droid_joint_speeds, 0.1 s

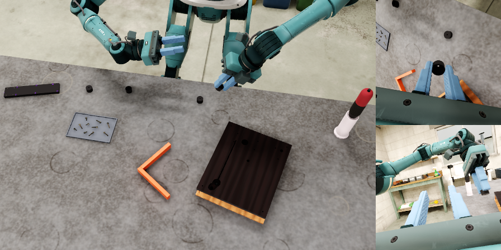R joints 39 47 -50 106 -18 49 -93, 403 -43 947, -9 96 27, 100 9 -1, 35. L joints 114 40 -115 91 -50 57 -131, 514 106 907, 6 -52 -85, -19 84 -52, 21. Torso joints 257. Base. Camera 1261 121 1830, -53 -9 -84, -17 99 0

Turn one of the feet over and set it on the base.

[-0.01, -0.01, -0.01, -0.01, -0.01, 0.00, -0.01, 0.68, -0.12, -0.95, -0.37, -1.28, -0.27, 0.87, -0.01, 0.92, 0.007, 0.000, 0.000, 0.00]
